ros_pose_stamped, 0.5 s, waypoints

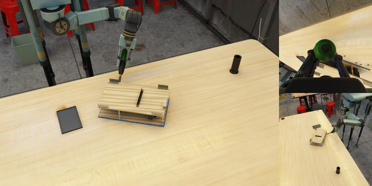R 538 274 847, 24 -37 -90, 34 90 -28, 30. Base. Camera 1669 -11 1713, -69 23 -68, 34 94 -3
pose: {position: {x: 0.5379, y: 0.2743, z: 0.8466}, orientation: {x: 0.151, y: 0.963, z: -0.168, w: 0.150}}
gripper: {position: 0.0302}
base: {forward: 0.0000, left: 0.0000, turn_left: 0.000}

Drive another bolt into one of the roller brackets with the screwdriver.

pose: {position: {x: 0.5371, y: 0.2745, z: 0.8520}, orientation: {x: 0.254, y: 0.950, z: -0.069, w: 0.168}}
gripper: {position: 0.0015}
